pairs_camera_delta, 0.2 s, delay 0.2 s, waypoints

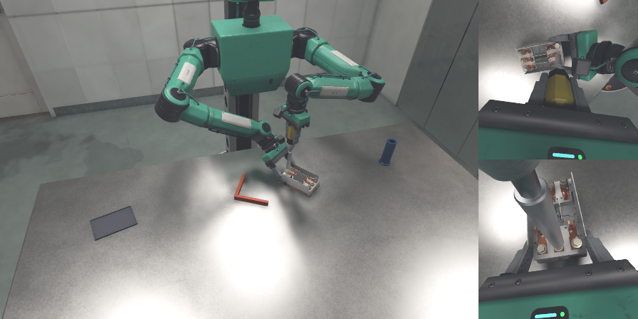R 202 57 1337, 57 82 9, -63 51 -58, 79. L 195 -81 1222, 0 76 65, -51 -56 66, 33. Base. Camera 943, -1 -76 -65

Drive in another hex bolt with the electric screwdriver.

R: position x=-2 y=+6 z=+5 rotation rx=+1.0 ry=-0.3 rz=+1.3 grip=-10 | L: position x=-9 y=+4 z=-13 rotation rx=+0.1 ry=+0.1 rz=-0.3 grip=-33 | base forward=+0 left=+0 turn_left=+0.0
